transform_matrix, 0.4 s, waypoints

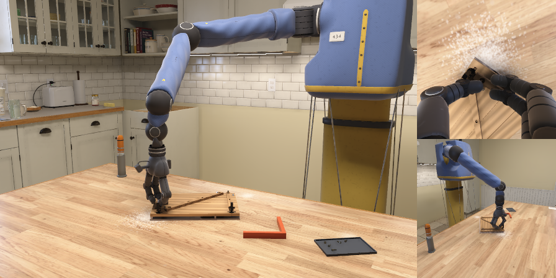R 852 -473 44, 0 0 -100, -43 -90 0, 12, tips 0 -18 159, 15 17 160, -15 17 160. Base. Camera 1840 362 523, -83 -52 -19, -53 85 0
matrix: 0.902 -0.431 0.001 0.852 -0.431 -0.902 0.002 -0.473 0.000 -0.002 -1.000 0.044; gripper: 0.012; thumb: 0.000 -0.018 0.159; index: 0.015 0.017 0.160; middle: -0.015 0.017 0.160
base: 0.000 0.000 0.000

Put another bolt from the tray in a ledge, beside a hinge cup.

matrix: 0.902 -0.431 -0.001 0.827 -0.431 -0.902 0.003 -0.456 -0.002 -0.002 -1.000 0.067; index: 0.015 0.016 0.160
